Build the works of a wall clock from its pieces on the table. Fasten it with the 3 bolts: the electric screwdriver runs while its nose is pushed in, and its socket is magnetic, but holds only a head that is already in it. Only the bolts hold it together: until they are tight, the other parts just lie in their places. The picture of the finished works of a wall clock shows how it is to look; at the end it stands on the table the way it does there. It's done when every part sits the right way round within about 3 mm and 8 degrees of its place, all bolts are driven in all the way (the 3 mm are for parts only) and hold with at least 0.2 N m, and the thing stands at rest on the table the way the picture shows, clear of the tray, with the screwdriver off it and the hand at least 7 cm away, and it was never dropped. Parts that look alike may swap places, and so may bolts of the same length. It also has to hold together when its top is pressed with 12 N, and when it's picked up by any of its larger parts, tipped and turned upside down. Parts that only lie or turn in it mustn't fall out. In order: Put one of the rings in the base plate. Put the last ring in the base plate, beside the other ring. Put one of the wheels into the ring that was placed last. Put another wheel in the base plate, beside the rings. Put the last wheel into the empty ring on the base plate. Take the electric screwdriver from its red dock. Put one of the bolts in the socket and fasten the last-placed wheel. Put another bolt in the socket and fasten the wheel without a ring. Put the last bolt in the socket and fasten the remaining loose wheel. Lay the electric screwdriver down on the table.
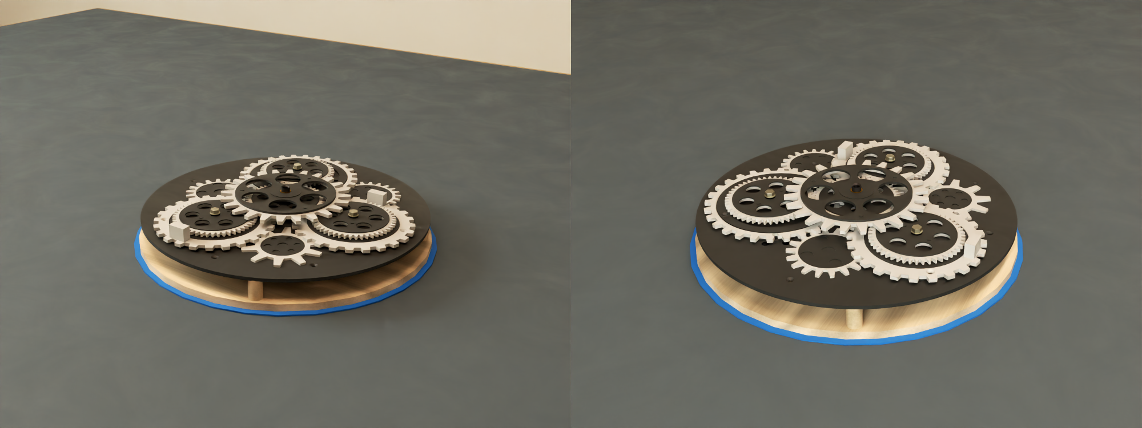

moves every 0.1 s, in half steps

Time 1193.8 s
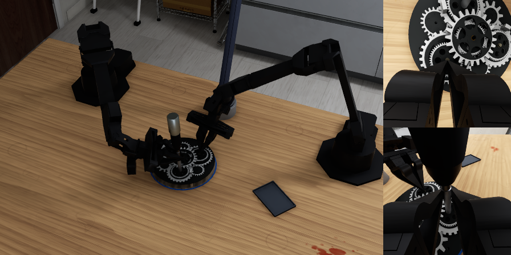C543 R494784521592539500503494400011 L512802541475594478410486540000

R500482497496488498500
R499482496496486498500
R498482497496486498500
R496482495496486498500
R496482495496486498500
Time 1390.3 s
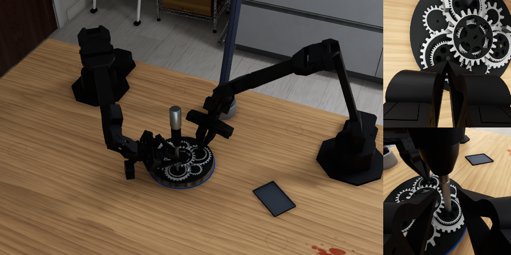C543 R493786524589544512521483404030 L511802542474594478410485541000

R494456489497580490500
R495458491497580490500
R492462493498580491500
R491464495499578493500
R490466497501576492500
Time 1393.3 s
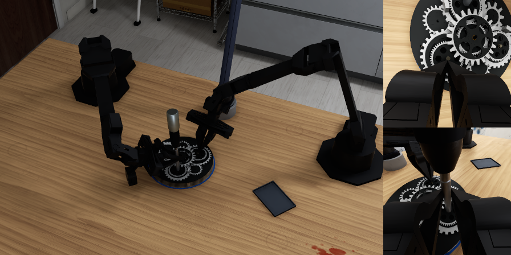C543 R493786524588539527535485407011 L511802542474594478410485541000

R501470504493438498500
R500470503493450498500
R498472501495466497500
R499472498495480497500
hold
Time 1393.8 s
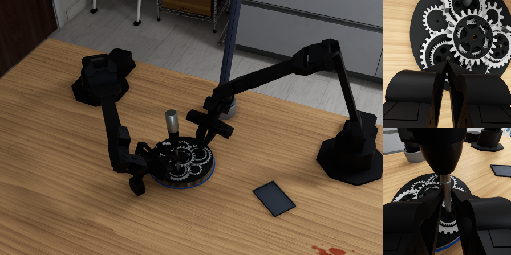C543 R493786525577540550559484421011 L511802542474594478410485541000

hold
hold
hold
hold
hold
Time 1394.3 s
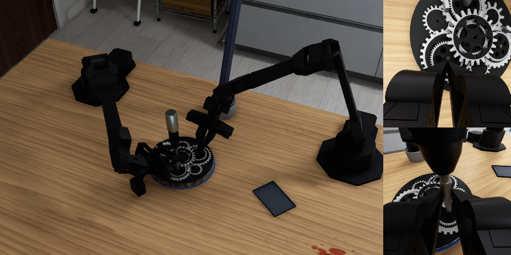C543 R493786525576540551560484422011 L511802542474594478410485541000

hold
hold
hold
hold
hold
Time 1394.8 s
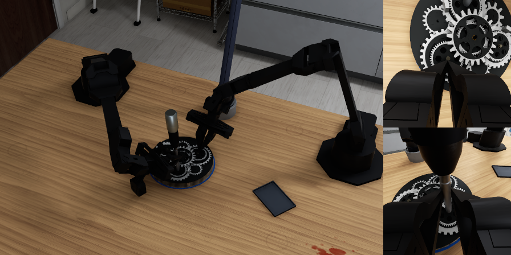C543 R493786525576540551561484422011 L511802542474594478410485540000

hold
hold
hold
hold
hold
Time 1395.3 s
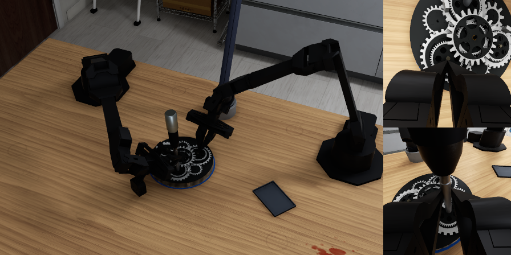C543 R493786525576540551561484422011 L511802542474594478410485540000

R497470493
hold
hold
hold
hold
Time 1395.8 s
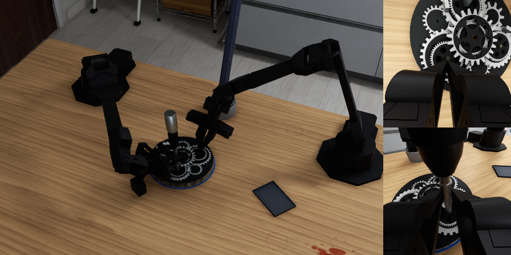C543 R493786525576540551561484422011 L511802542474594478410485540000

hold
hold
hold
hold
hold
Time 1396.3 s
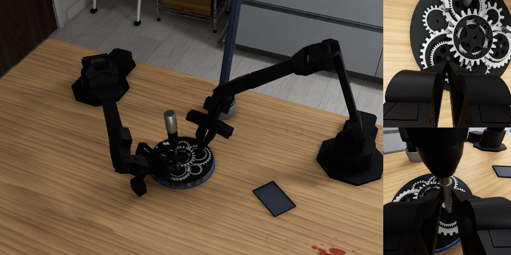C543 R493786526576540551561484422011 L511802542474594478410485540000

hold
hold
hold
hold
hold
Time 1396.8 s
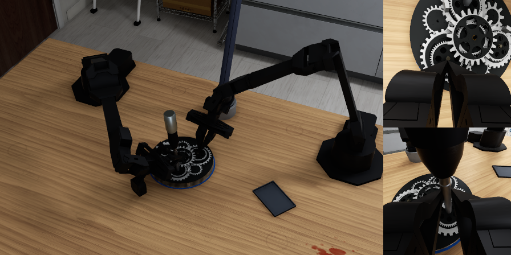C543 R493786526576540551561484422011 L511802542474594478410485540000

hold
hold
hold
hold
hold
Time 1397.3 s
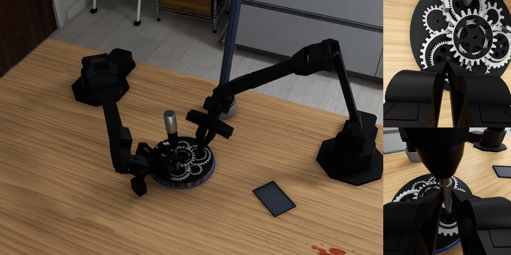C543 R493786526576540551561484422011 L511802542474594478410485540000

hold
hold
hold
hold
hold
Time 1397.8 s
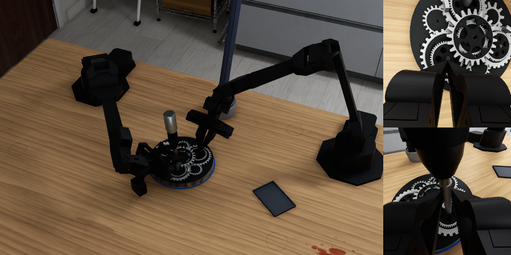C543 R493786526576540551561484422011 L511802542474594478410485540000

hold
hold
R495470491496504498519
R497476493
R501486494494502499500
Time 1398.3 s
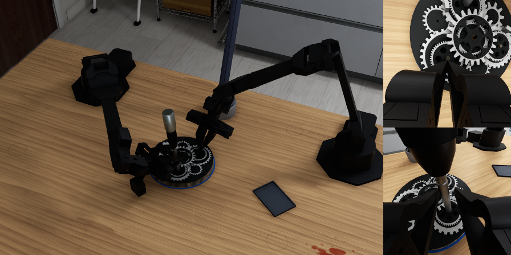C543 R493786525576540551560485422028 L511802542474594478410485540000

R504490499493500501500
hold
R504474499493502498500
R503452498490508497500
R502442493491522495500
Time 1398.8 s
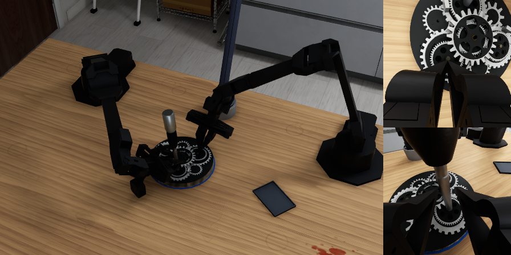C543 R493789525577541550559486420030 L511802542474594478410485540000

R500430487491540495500
R496428483491558495500
R492436481493570495500
R492442481496576495500
R493448485498580497500
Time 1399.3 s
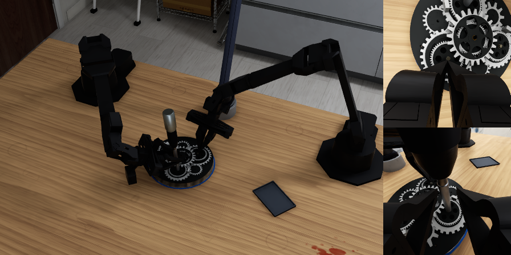C543 R493786523590540517523488404030 L511802542474594478410485540000

R493454488499580496500
R493456491499580496500
R494460492501580494500
R492462493502580496500
R491464495502578496500
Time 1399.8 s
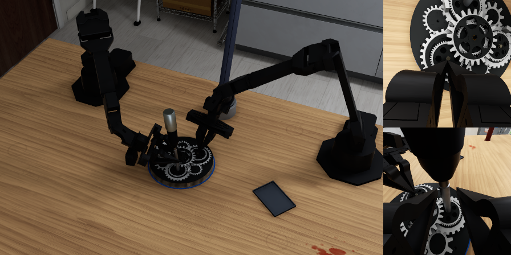C543 R491786521587540470470493405030 L511802542474594478410485540000

R489466499502576496500
R488468502502568496500
R490470503503556495470
R491470502502540496500
R496466501499524496500
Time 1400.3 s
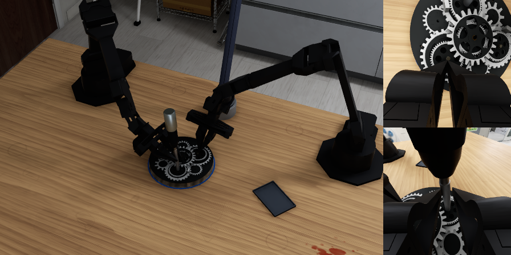C543 R489787521569542441436497423012 L511802542474594478410485540000

hold
R499460498
hold
hold
R499464496495500497500
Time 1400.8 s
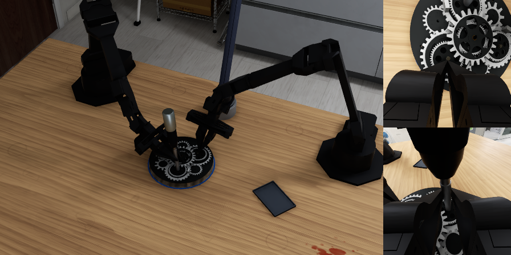C543 R489788521567543439433498425011 L511802542474594478410485540000

R501472492495498497500
R503474488495488497500
R504476486493476495500
R507476487493460495500
R508476488492446496500
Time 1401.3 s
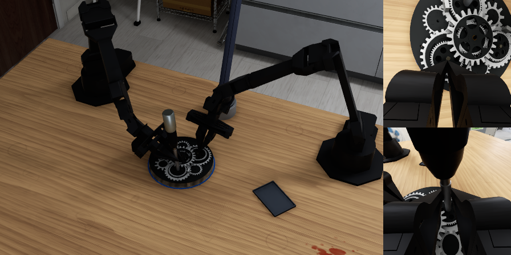C543 R490787521573542446442498419011 L511802542474594478410485540000

R508476491490438497500
R508476494490432497500
R506476495490430497500
R505476496492430496500
R503474498492430496500
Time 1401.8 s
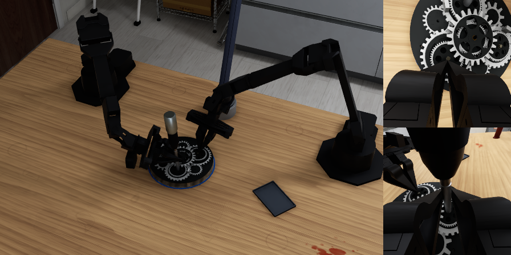C543 R492786521591540487487495401011 L511802542474594478410485540000

R502474499492430496500
R500474500490430497500
R500474503490430497500
R498472504490432497500
R497472502492432496500
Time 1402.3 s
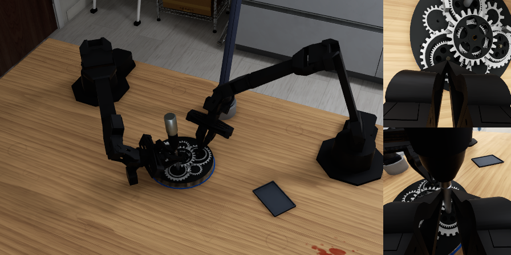C543 R494786524587539529535493407011 L511802542474594478410485540000

R494472502493440498500
R493474501492448496500
R492474499493464498500
R492474496493480498500
hold
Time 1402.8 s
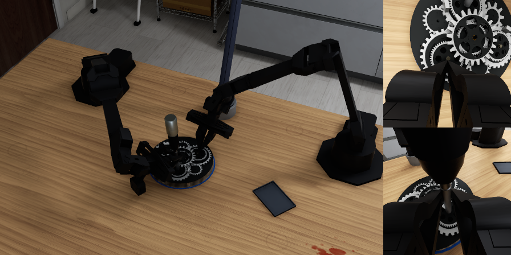C543 R494785525575540553560491421011 L511802542474594478410485540000

hold
hold
hold
hold
hold
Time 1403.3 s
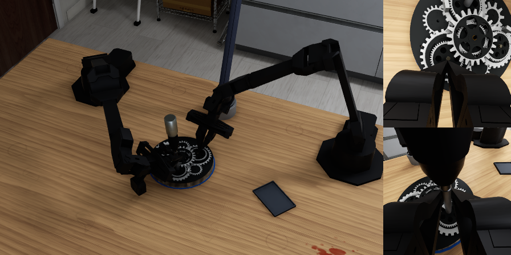C543 R494785525575540553561491421011 L511802542474594478410485540000

hold
hold
hold
hold
hold
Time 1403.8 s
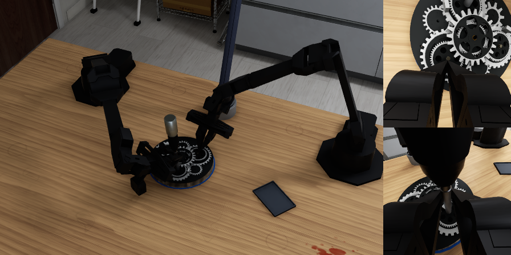C543 R494785525575540553561491421011 L511802542474594478410485540000

hold
hold
hold
hold
hold
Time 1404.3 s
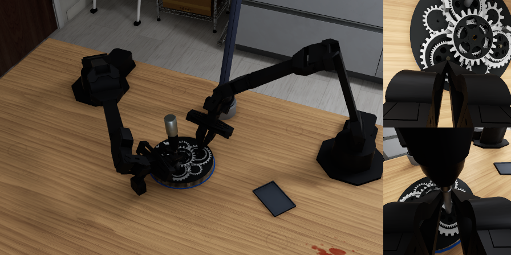C543 R494785525575540553561491421011 L511802542474594478410485540000

hold
hold
hold
hold
hold
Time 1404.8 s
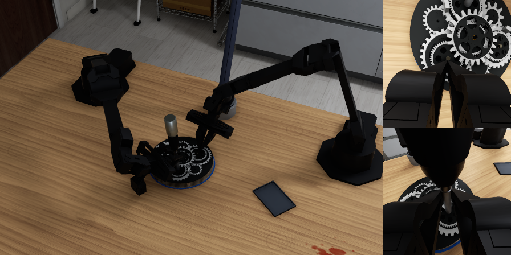C543 R494785525575540553561491421011 L511802542474594478410485540000

hold
hold
hold
hold
hold
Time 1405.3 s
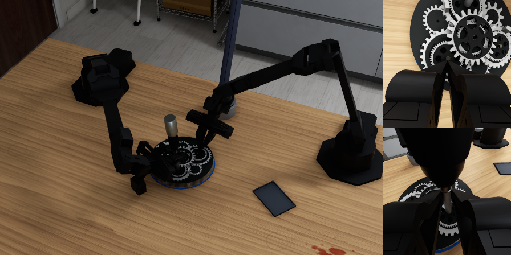C543 R494785525575540553561491421011 L511802542474594478410485540000

hold
hold
hold
hold
hold
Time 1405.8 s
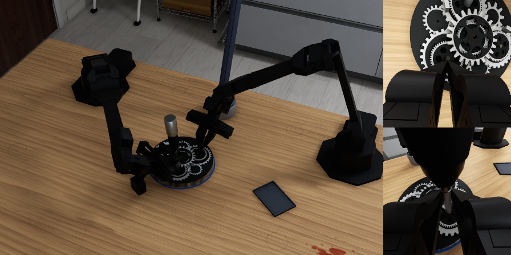C543 R494785525575540553561491421011 L511802542474594478410485540000

hold
hold
hold
hold
hold
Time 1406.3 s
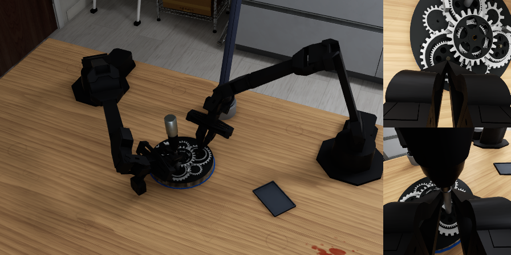C543 R494785525575540553561491421011 L511802542474594478410485540000

hold
hold
hold
hold
hold
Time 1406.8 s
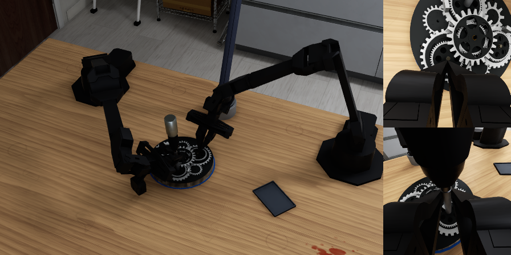C543 R494785525575540553561491421011 L511802542474594478410485540000

hold
hold
hold
R495482494496500498519
R499488496494500499500
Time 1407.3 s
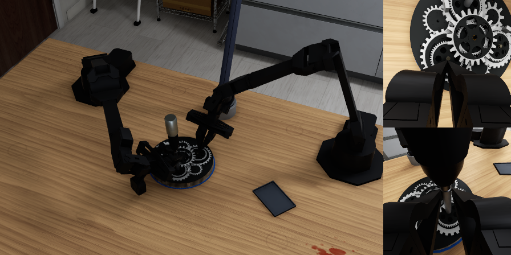C543 R493785525575540553561491421019 L511802542474594478410485540000

R503492498
R506494498496500501500
R506484498494502499500
R504464499493506498500
R502452496493518495500
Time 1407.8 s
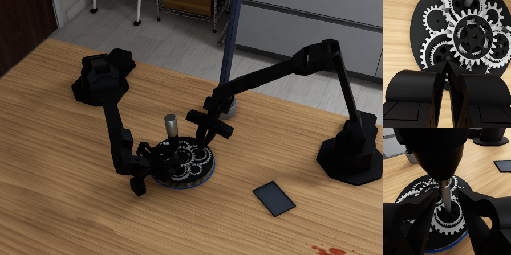C543 R494787525575540552560492420030 L511802542474594478410485540000

R498442491495534494500
R495432484495552494500
R491438479498566494500
R490444478501574494500
R489450480502578496500
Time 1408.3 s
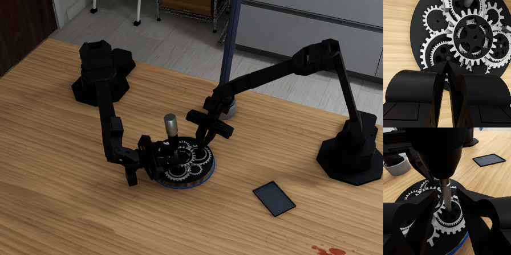C543 R493785523588538528532496405030 L511802542474594478410485540000

R492452483502580499500
R492454486500580500500
R491456489501580502500
R492460493501578502500
R492462493502578503500
